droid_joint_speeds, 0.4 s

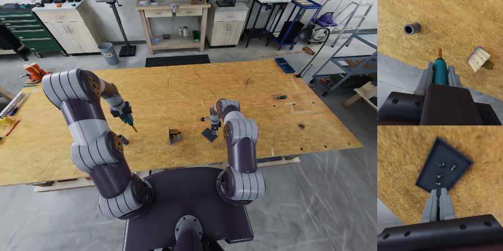R joints 6 66 34 48 -9 42 102, 483 -257 46, -19 -9 -98, 97 -19 -17, 8. L joints 16 41 -2 98 0 42 0, 485 308 298, 0 0 -100, 27 -96 0, 30. Torso joints 814. Base. Camera 14 -7 916, 54 -6 -84, -10 -99 0

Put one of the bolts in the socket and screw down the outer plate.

[-0.22, 0.26, -0.15, -0.30, -0.20, 0.20, 1.43, 0.91, 0.00, 0.00, 0.00, 0.00, 0.00, 0.00, 0.00, 1.00, 0.000, 0.000, 0.000, 0.000]
